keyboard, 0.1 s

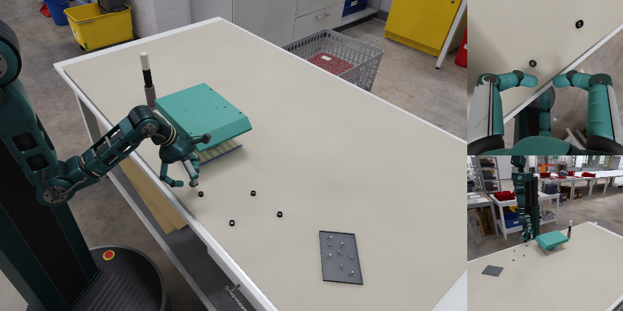R -122 753 713, 29 92 -28, -43 -14 -89, 29, tips 0 -23 137, 19 11 137, -20 11 136. Base. Camera 813, 0 67 74, 100 -1 0

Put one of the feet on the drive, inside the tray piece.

> d4 f3 w2 i3 e2 j2
